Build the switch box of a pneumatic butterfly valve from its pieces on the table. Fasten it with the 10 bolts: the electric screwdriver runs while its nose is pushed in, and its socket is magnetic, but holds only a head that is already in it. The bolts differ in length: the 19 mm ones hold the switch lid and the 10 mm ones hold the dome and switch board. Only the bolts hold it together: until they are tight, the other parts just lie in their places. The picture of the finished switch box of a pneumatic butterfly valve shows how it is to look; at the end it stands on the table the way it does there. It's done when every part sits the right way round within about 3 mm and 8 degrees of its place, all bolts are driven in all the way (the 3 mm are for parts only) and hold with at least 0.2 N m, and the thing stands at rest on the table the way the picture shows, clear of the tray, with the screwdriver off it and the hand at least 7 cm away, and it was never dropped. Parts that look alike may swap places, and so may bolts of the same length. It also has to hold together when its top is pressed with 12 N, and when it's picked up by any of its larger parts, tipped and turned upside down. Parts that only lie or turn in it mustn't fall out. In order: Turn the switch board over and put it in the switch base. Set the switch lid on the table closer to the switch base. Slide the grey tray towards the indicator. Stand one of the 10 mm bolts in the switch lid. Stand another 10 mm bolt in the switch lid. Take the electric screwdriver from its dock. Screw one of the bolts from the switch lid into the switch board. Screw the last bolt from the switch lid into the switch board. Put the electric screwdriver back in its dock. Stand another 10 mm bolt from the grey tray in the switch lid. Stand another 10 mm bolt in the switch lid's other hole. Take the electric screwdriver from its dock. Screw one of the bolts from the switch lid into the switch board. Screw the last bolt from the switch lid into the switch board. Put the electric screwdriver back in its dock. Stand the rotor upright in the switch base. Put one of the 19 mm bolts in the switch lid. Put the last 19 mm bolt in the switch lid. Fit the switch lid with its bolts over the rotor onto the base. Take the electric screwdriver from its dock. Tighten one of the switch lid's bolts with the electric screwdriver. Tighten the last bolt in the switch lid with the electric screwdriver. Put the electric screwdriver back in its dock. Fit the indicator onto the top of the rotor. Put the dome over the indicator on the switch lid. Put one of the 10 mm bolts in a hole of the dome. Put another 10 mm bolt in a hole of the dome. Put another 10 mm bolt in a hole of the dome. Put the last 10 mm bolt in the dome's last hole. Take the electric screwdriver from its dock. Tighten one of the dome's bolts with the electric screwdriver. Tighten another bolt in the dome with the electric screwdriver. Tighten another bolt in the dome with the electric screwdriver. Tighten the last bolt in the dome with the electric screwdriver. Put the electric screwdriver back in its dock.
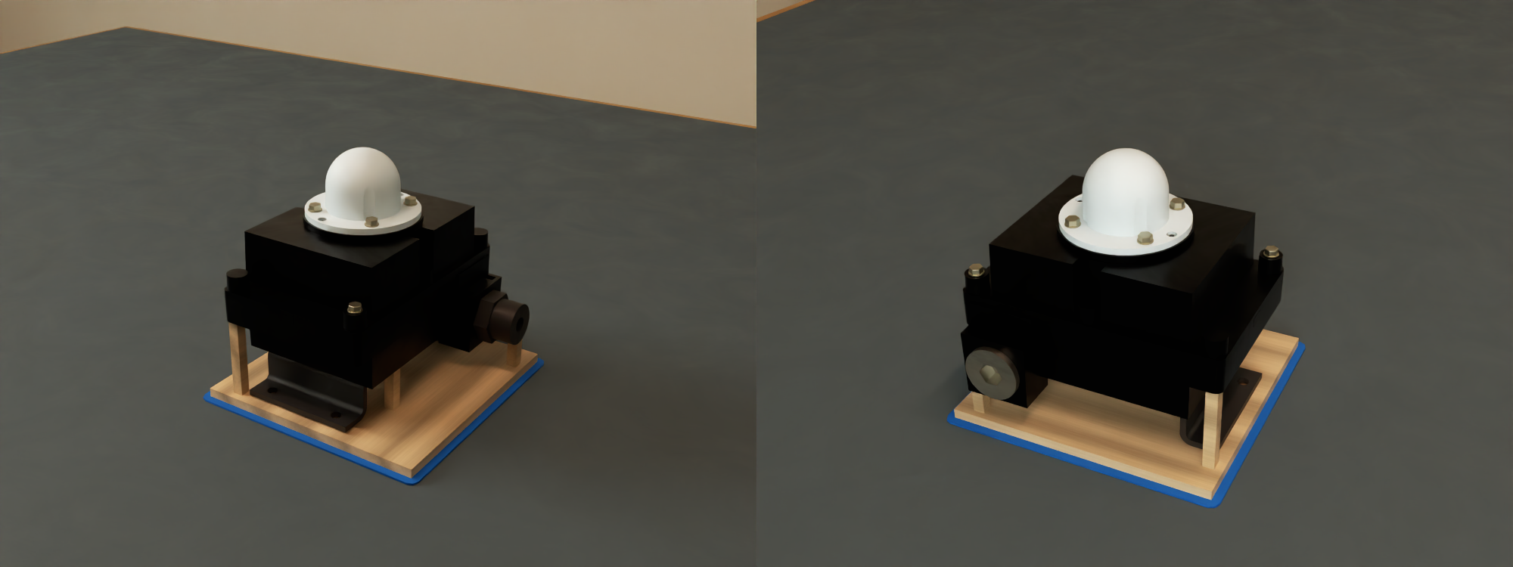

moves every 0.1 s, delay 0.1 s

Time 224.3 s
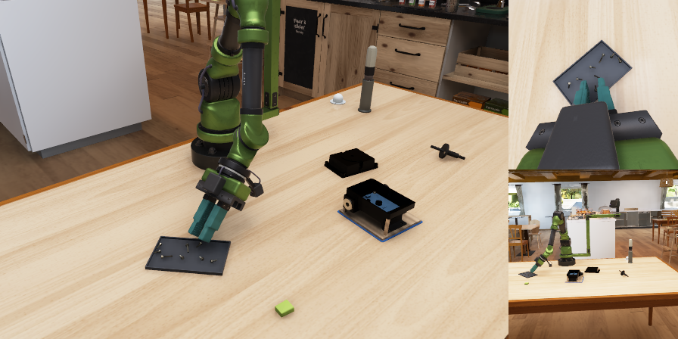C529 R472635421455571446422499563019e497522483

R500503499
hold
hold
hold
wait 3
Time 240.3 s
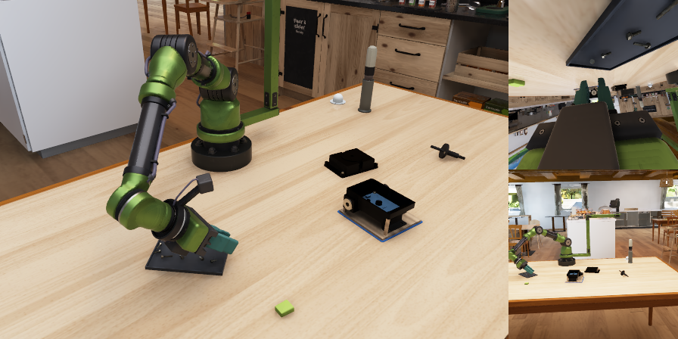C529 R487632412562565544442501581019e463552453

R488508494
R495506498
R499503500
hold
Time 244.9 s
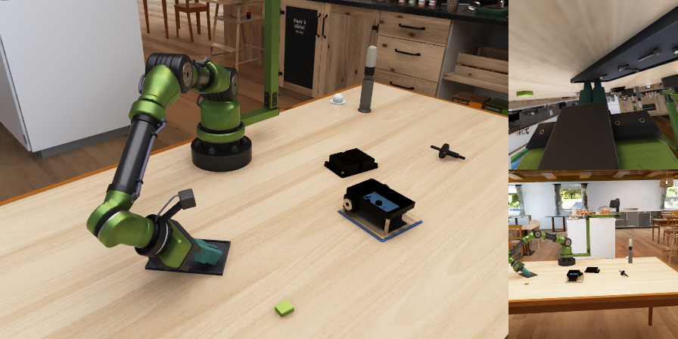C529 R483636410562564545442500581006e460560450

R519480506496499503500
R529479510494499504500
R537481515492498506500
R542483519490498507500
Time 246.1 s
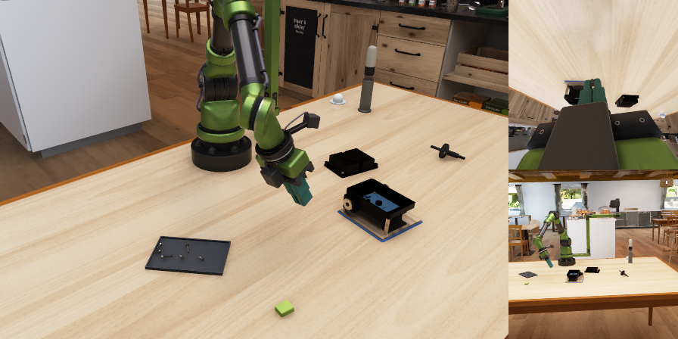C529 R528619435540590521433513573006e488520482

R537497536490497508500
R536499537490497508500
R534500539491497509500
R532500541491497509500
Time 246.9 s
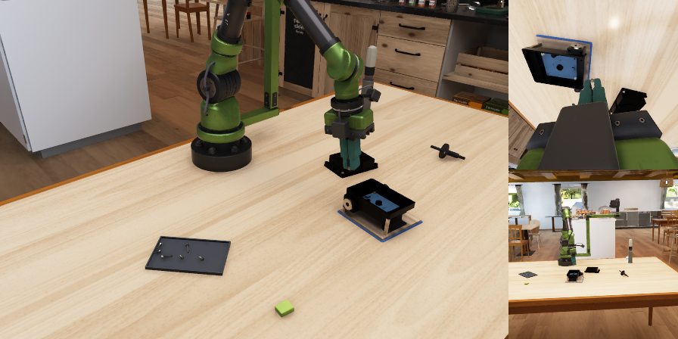C529 R557618468514599495422514561006e498514506

R520505548491497509500
R519507548491497509500
R517509548491497510500
R516510548491497510500
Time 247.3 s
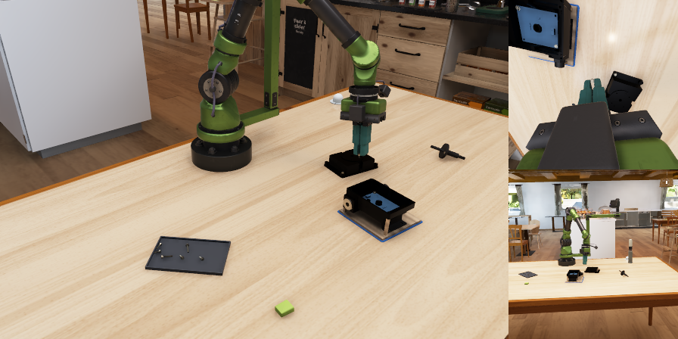C529 R566620489502598481418512555006e506515514

R514512549492497510500
R512513550492497510500
R509516548492497510500e532522518
R507519544493497509500e532525510
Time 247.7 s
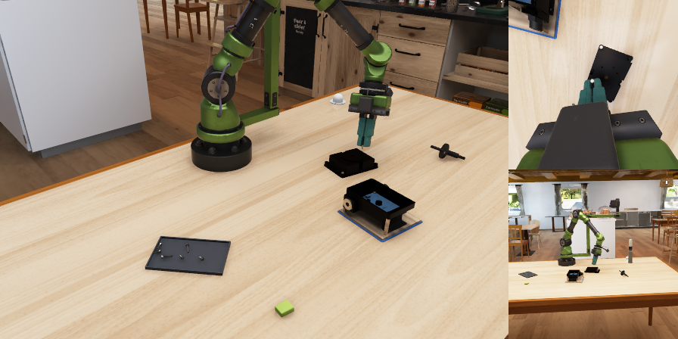C529 R572625510488594468414506550006e518522524

R504520534495498507500e528524505
R503519523496499505500e523521504
R502515512498499503500
R501511505
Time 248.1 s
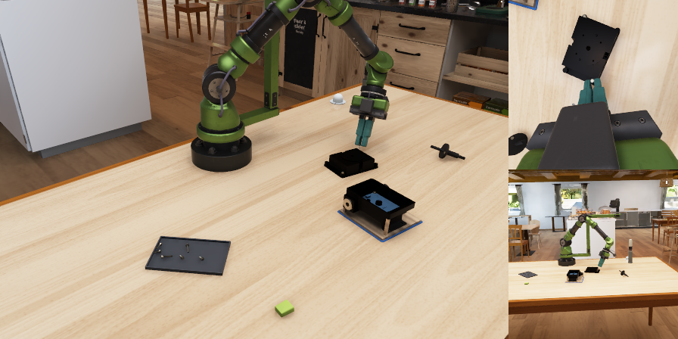C529 R574633525479589459412501547006e530531528

R501507501
hold
R500501499
hold
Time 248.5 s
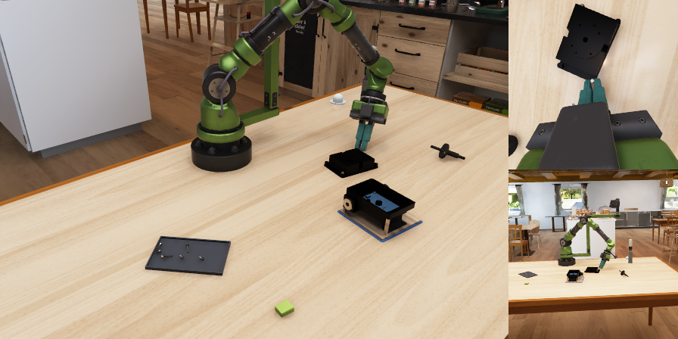C529 R574636526479588459412500547006e532534528

R500500500
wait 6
R500501500
R500502499
R500502499
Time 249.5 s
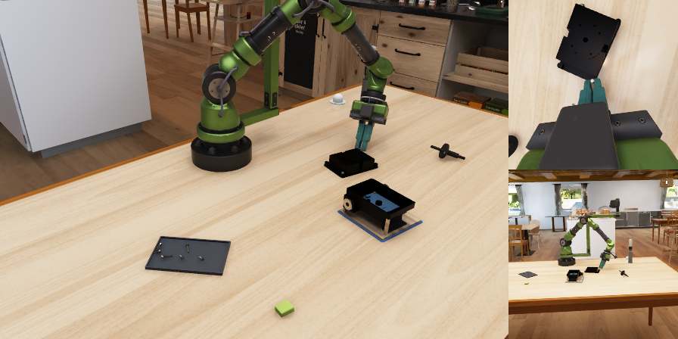C529 R574637526479589459412500547006e532534528

R500502500
R501502500
R500502500
hold
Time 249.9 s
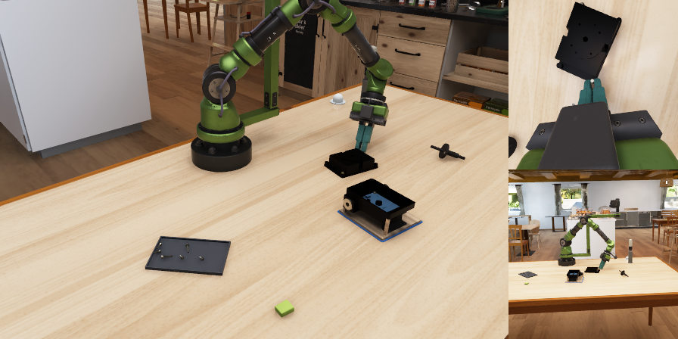C529 R574638526478589459412500547006e533534528

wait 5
R500500500500500500506
hold
hold
hold
hold
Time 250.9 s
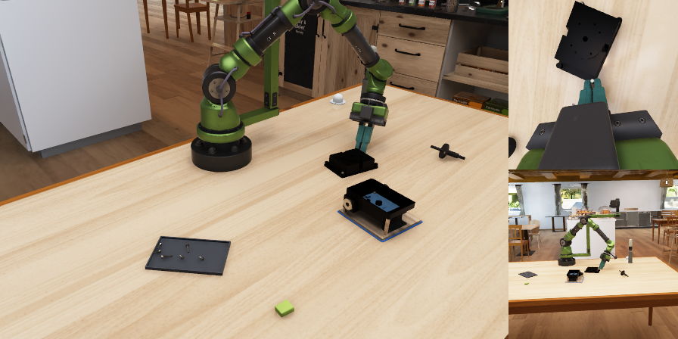C529 R574638526479589459412500547009e533534528

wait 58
R500499500
R500498500
R500495500
R500490502
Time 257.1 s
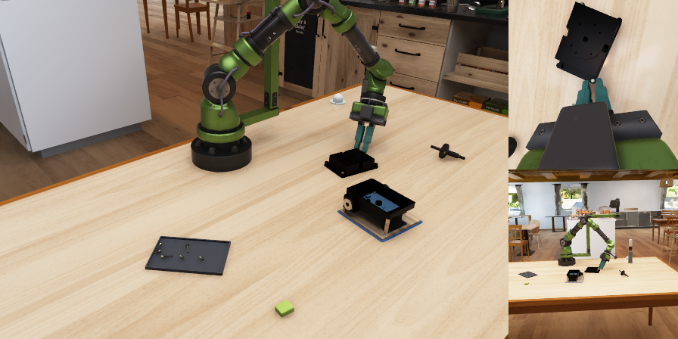C529 R574637526479589459412500547012e533534528

R501485504501498501500
R502481507503494502500
R503481510505491502500
R505481514507488502500
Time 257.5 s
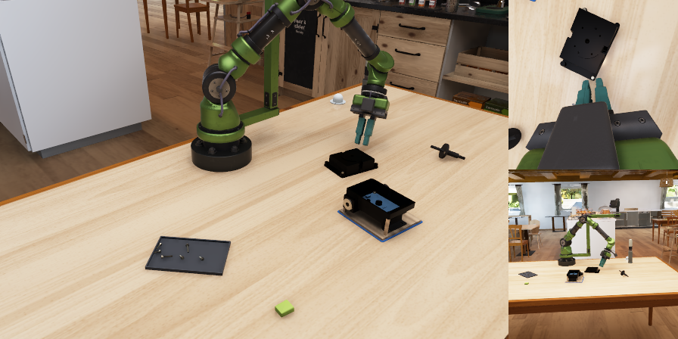C529 R575632528479589460410498543012e530531528

R506482517508485503500
R506482519508484503500
R506484520508483503540
R505485520508483502500
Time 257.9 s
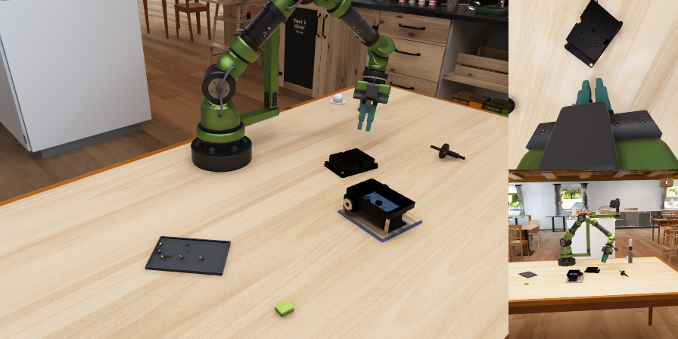C529 R577624535483592466403491523012e527528527

R504485520508483502500
R505485520508482501500
R506485520508482501500
R506486521507482501500
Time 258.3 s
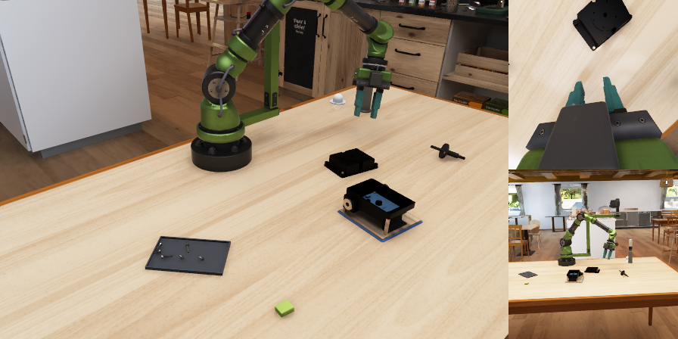C529 R579617543489596473401487495045e524526527

R505486520507482501500
R505486520507482500500e498498495
R506485520507482499500
R506486521506482499500
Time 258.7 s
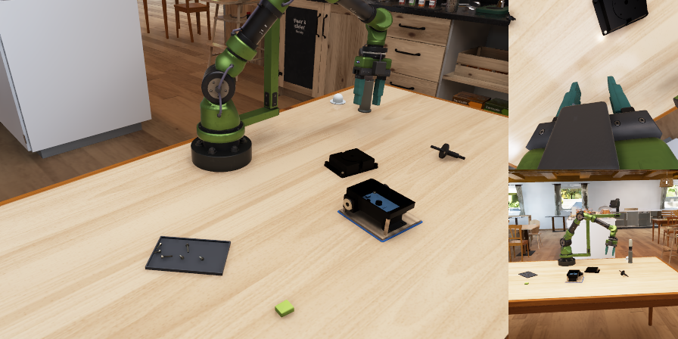C529 R581611552494598481406488468052e523525526

R506487521506482499500
R505487521506482499500
R505487521506482498500
R505487521505482498500
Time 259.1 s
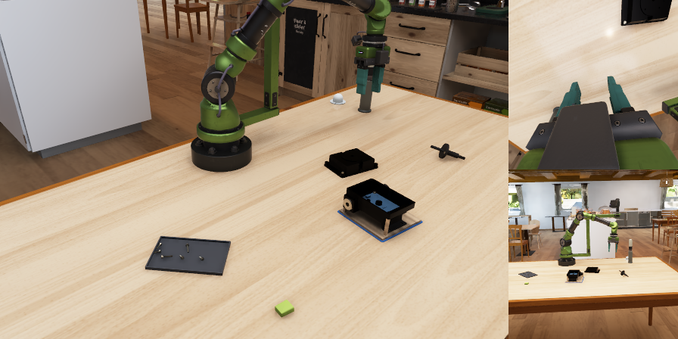C529 R583605561499599489418493443052e522524525

R506488521505481498500
R506488520505481497500
R506488519505482496500
R506488519504482496500
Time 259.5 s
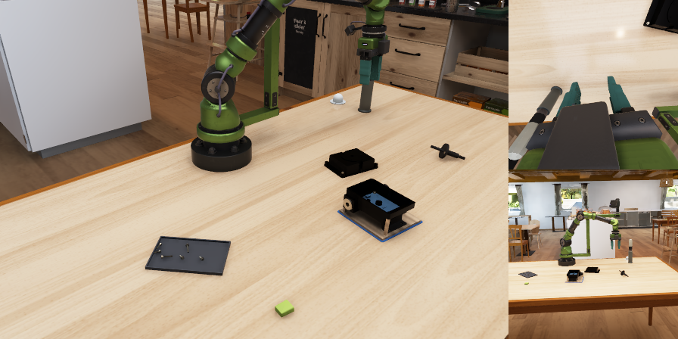C529 R586599570505600497438501422052e522525526

R506488520504482496500
R505488520504482496500
R505488520504481496500
R505488520503481495500
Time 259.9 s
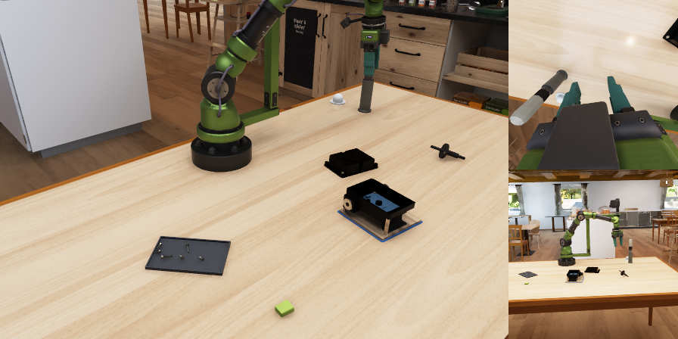C529 R588594579510599505461509408052e523525526

R505489521503482494500
R506489521503482494500
R507489520503482494500
R507490520502482493500
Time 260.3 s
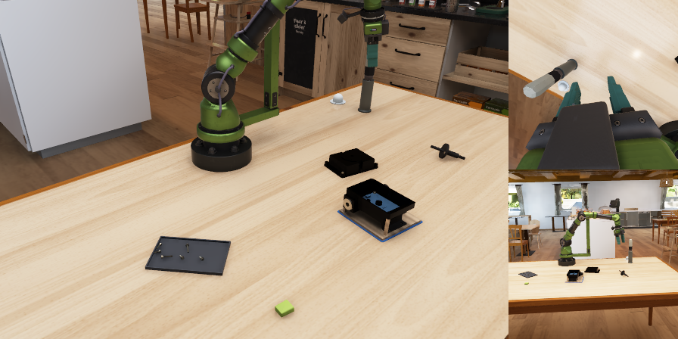C529 R590589588515598513489515402052e524526528

R506491521502482493500
R506491521502483493500
R506490521502483492500
R506490521502483492500
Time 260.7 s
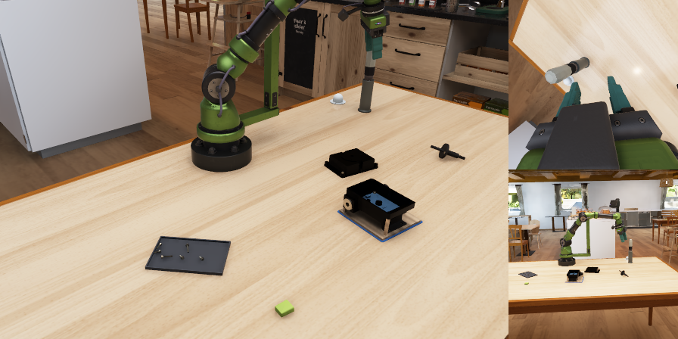C529 R593585597520596521517518403052e526528529

R505490520501482492500
R505491519501483491500
R506492519501483491500e506506502
R506492520501483490500
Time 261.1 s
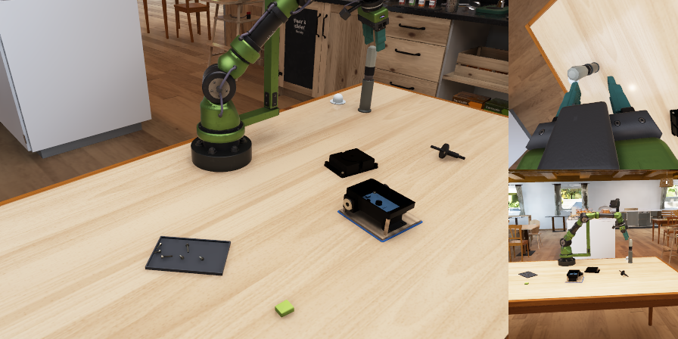C529 R595581605525592529543516411052e527529531

R506493519500484490500
R505494520500484490500
R504495520500485490500
R504497517500487491500
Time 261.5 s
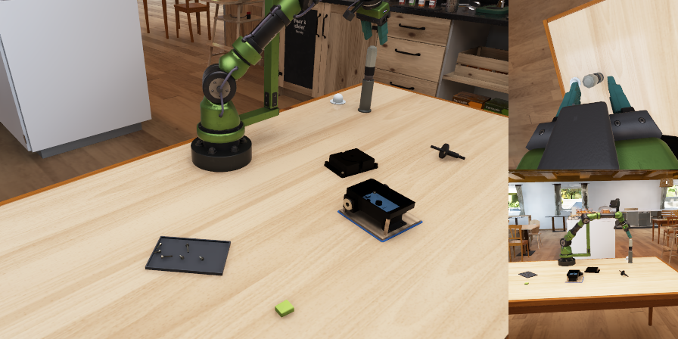C529 R597578614530588536566508425052e530532534

R503501513500490494500
R502503507500494496500
R501502504
R501501501500499499500
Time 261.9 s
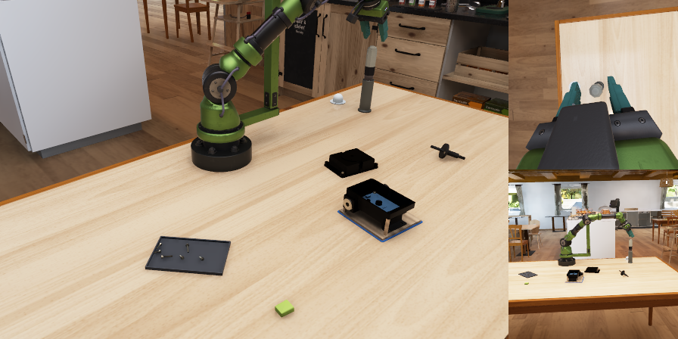C529 R599578620533585541577501436052e531534535

hold
hold
hold
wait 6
R500502500
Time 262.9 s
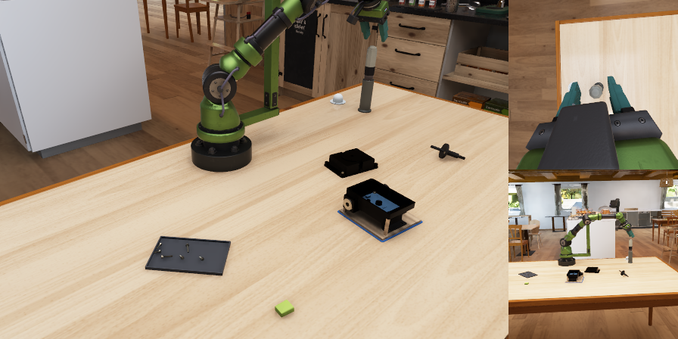C529 R599578620533585541577500437052e531534535

R500505500
R500510499
R500517500
R500524501
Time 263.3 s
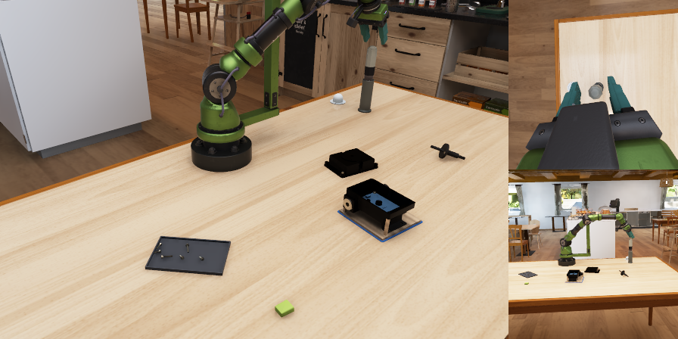C529 R599581620534585541577500437052e531534535

R500528501
R500530500500501500500
R499529500
R499525500e506507497
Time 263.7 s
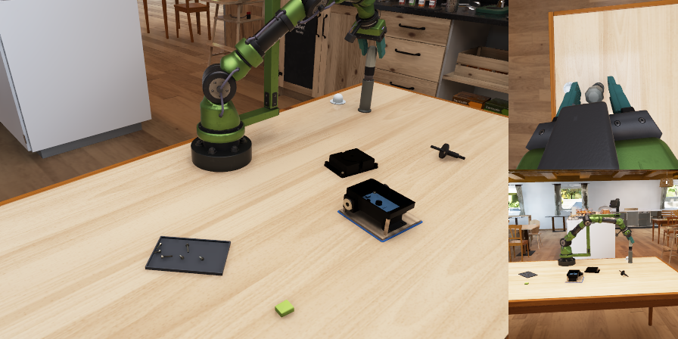C529 R599593620534585541577500436052e533536534

R500518500
R501512500
R500507500
R500503500
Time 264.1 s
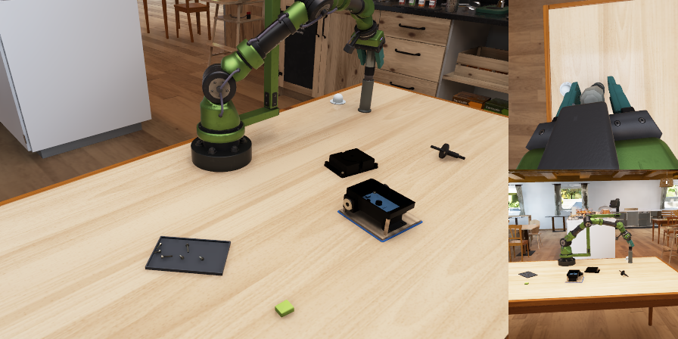C529 R599600620534585541577500436052e535538533

hold
R500500500500500500460
R500500500500500500460
R500500500500500500460
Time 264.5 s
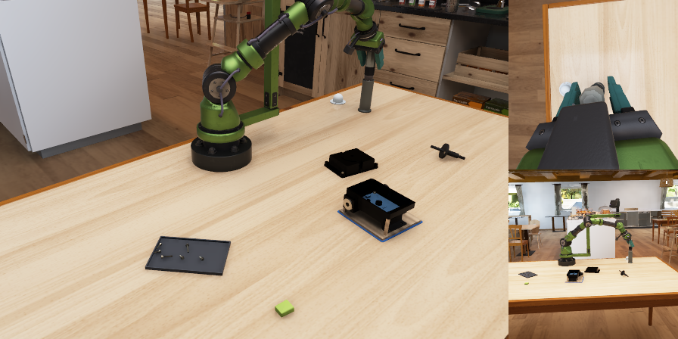C529 R599601620534585541577500436051e536538533

R500500500500500500460
R500500500500500500490
R500500500500500500490
R500500500500500500490
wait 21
R500499500
R500497500
R499492500
R499483500
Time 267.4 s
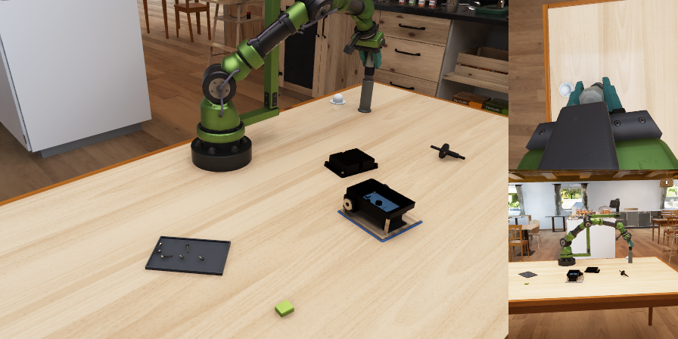C529 R599601620534585541577500436035e536538533

R500474500
R500466500
R501461500
R501458500
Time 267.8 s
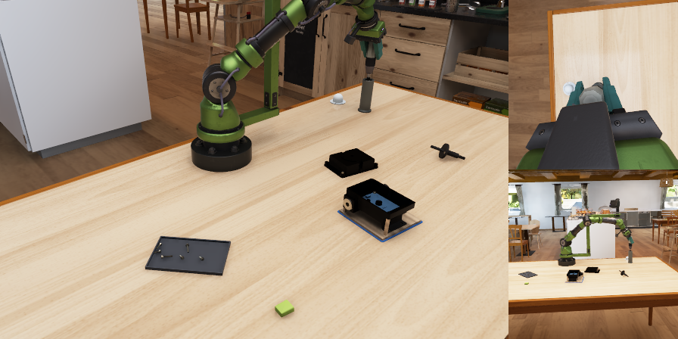C529 R599591620534585541577500436035e533536534

R500458498
R498461495500501500500
R497469487499504501500
R495479476499507501500
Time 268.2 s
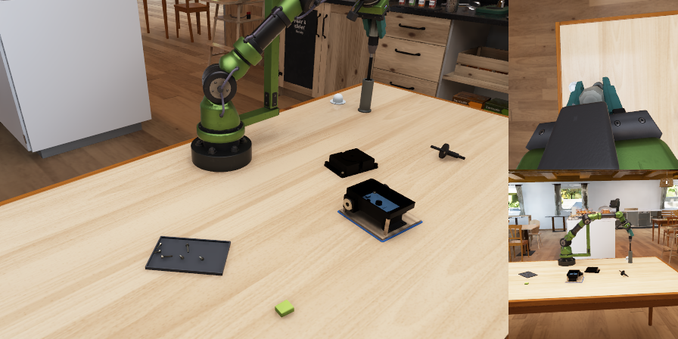C529 R599573619534585541577500436035e530533535

R493490465499509501500
R489500457499511502500e479479469
R488506451499513502500
R488511448498513502500
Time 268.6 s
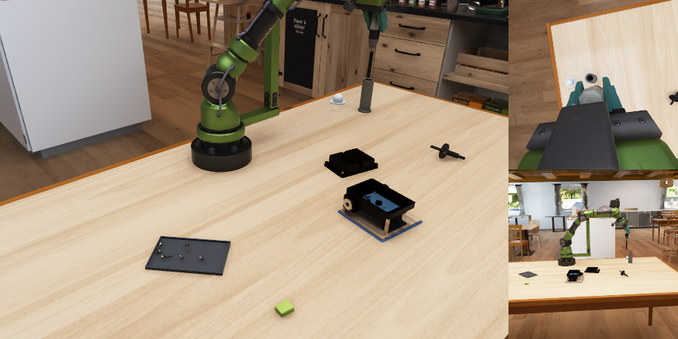C529 R596568605537586535568501426035e523525527

R488513448498513502500
R488512448499513501500
R488512449499514500500
R488513449499514500500
